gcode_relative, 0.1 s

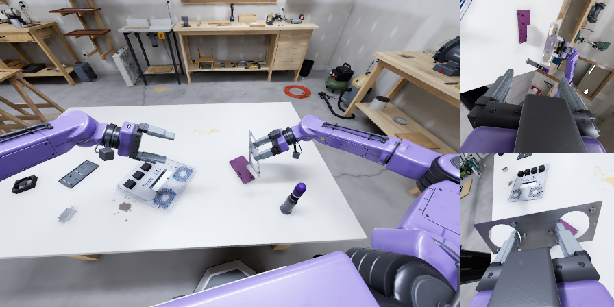R 519 -220 183, 17 82 -55, 93 -31 -17, 78. L 501 108 294, -4 -86 -50, 7 -50 86, 94. Base. Camera 126 -18 656, 64 -15 -75, -22 -97 0

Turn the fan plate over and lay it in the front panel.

T1 G91 G1 X-0.3 Y21.5 Z9.7 A3.5 B-1.0 C1.1 S73.2
T2 G91 G1 X0.6 Y-10.0 Z-1.4 A-3.8 B0.4 C0.1 S94.0
